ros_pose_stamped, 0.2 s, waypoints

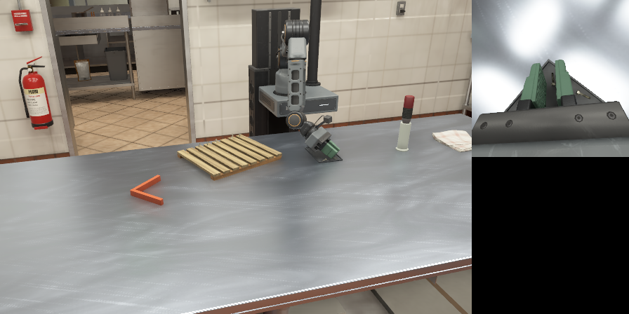R 568 -16 29, 61 58 -55, 69 -73 0, 16. Base. Camera 1879 -716 638, -89 22 -40, 25 97 -2
pose: {position: {x: 0.5683, y: -0.0163, z: 0.0287}, orientation: {x: -0.818, y: -0.325, z: -0.441, w: 0.177}}
gripper: {position: 0.0161}
base: {forward: 0.0000, left: 0.0000, turn_left: 0.000}

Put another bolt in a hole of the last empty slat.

pose: {position: {x: 0.5684, y: -0.0163, z: 0.0247}, orientation: {x: -0.817, y: -0.326, z: -0.441, w: 0.177}}
gripper: {position: 0.0131}
